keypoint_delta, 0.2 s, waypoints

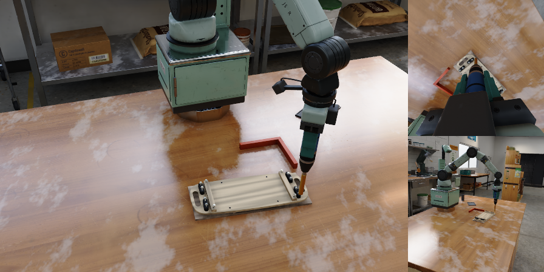R 244 587 759, 1 100 0, -35 0 -94, 36. Camera 1541, 0 59 81, 100 0 0

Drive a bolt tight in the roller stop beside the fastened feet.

R496501502497500491503500509
